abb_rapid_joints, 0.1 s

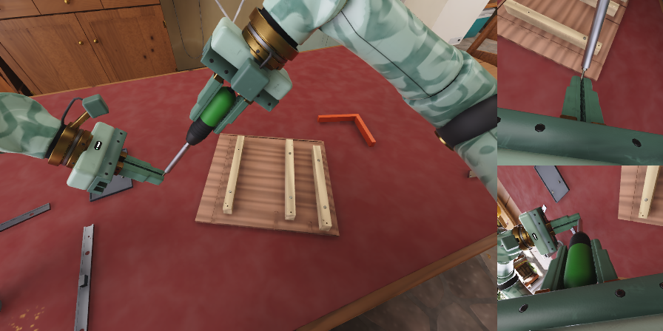R joints 96 26 -57 107 -112 96 55, 490 15 999, -1 64 -77, -9 -76 -64, 30. L joints 108 61 -99 116 -73 56 -65, 489 133 875, 0 -72 -70, -100 0 0, 3. Torso joints 179. Base. Head -8 50. Camera 218 -10 1205, 64 -9 -77, -13 -99 0
T_ROB_R: MoveAbsJ [96.0,26.3,-57.2,107.3,-112.2,96.2,55.3], vmax, fine, tool0;
T_ROB_R: g_MoveTo 30.0;
T_ROB_L: MoveAbsJ [108.5,60.6,-99.1,115.5,-73.5,55.9,-64.9], vmax, fine, tool0;
T_ROB_L: g_MoveTo 2.6;
Set_torso [178.7];
Set_base [0.0,0.0,0.0];
Set_head [-7.6,50.1];

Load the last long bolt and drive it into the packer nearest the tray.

T_ROB_R: MoveAbsJ [96.0,26.3,-57.1,107.4,-112.1,96.2,55.3], vmax, fine, tool0;
T_ROB_R: g_MoveTo 20.3;
T_ROB_L: MoveAbsJ [108.9,60.1,-98.9,115.7,-73.6,55.9,-64.0], vmax, fine, tool0;
T_ROB_L: g_MoveTo 5.4;
Set_head [-7.5,50.1];
